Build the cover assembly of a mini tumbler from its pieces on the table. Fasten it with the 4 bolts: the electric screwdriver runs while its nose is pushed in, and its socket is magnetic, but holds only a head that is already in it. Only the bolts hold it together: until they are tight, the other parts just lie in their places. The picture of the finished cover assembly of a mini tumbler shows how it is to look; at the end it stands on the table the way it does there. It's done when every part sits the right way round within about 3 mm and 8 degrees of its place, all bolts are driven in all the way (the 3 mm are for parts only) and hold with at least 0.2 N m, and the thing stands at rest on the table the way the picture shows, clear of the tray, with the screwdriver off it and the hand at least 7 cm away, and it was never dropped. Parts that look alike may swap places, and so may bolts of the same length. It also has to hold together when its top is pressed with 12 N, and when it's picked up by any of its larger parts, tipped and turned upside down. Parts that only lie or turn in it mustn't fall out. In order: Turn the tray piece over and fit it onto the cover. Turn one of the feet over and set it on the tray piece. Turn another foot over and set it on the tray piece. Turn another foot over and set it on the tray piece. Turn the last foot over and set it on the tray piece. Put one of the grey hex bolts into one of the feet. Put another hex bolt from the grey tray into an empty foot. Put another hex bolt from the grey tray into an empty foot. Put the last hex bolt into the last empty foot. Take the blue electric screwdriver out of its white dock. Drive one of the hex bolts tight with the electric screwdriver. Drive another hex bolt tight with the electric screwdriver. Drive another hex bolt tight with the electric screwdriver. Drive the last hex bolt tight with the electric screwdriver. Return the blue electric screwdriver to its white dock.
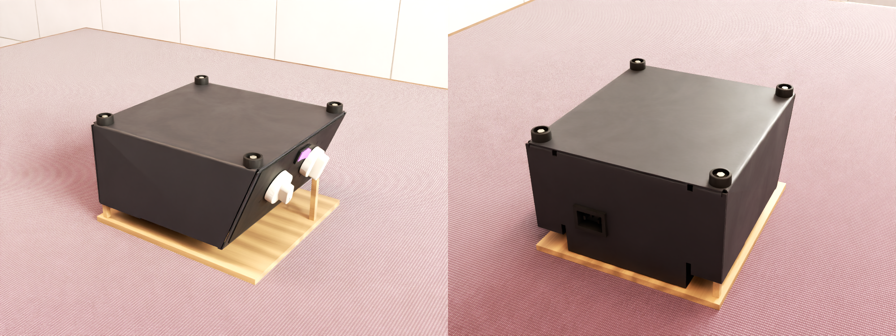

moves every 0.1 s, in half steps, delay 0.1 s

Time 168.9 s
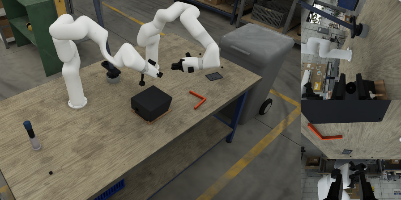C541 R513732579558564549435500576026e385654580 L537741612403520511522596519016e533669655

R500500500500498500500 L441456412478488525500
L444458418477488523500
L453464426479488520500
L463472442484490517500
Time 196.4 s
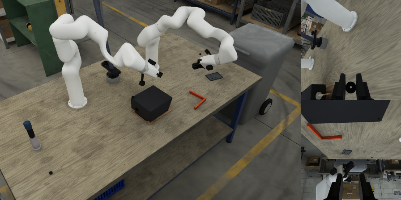C541 R513732580558564549435501576025e385654580 L574754633418549530557578528016e543678652

L413466432485488529500
L410462429485488529500
L413464432485488529500
L413466432483488529500
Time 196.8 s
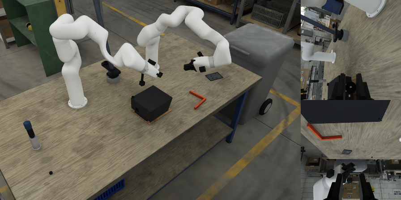C541 R513732580558564549435501576025e385654580 L557747619408535519539590522016e540675652

L415466432483488528500
L415466432483488528500
L414464428483488528500
L413462424483488528500
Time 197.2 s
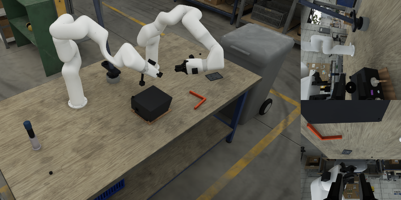C541 R513732580558564549435501576025e385654580 L540740605402519509520597512016e536673652

L421462430482488524500
L428466443484488523500
L445476457486490518500
L458482468491494513500
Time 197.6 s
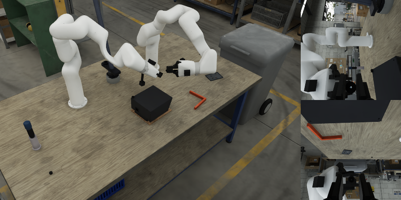C541 R513732580558564549435501576025e385654580 L526733592400505501505600501016e532671652

L478490481496496507500
hold
L499500498
hold
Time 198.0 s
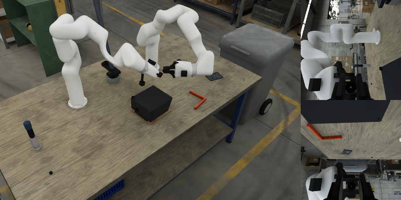C541 R513732580558564549435501576025e385654580 L523732590400501499501600499016e532671652

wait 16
R502500501
R505500505
R511500511
R517502518
R519502518
